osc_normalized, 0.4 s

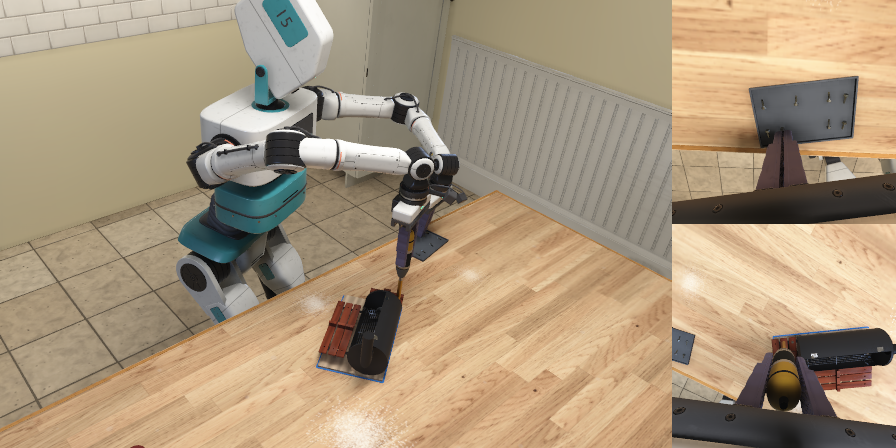R 542 -118 190, 0 0 -100, 0 -100 0, 36. L 459 257 17, -17 3 -98, -15 -99 0, 2. Base. Camera 935 -1310 1094, -37 75 -55, 88 48 6

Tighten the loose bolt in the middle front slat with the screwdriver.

[0.000, 0.000, 0.003, 0.000, 0.000, 0.000, 0.59, 0.000, 0.000, 0.000, 0.000, 0.000, 0.000, 1.00, 0.000, 0.000, 0.000]
